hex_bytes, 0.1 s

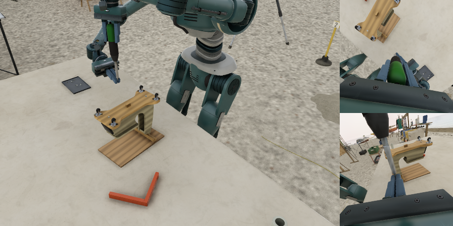R -226 627 1081, 58 27 -77, -80 0 -60, 2. L -222 439 1070, -3 99 -13, -95 1 31, 34. Base. Camera 800, 0 60 80, 100 0 0

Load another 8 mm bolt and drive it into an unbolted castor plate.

8117FC7F6800800800FEE800800800800800800FFF800800800
